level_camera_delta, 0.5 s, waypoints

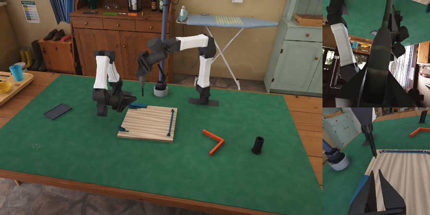R -155 786 1200, 92 33 21, 22 1 -97, 12. L -126 636 1210, -87 49 8, -10 -1 -99, 35. Camera 916, 0 58 82, 100 0 0

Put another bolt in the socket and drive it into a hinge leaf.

R419565499492511540500 L462576523502467512490
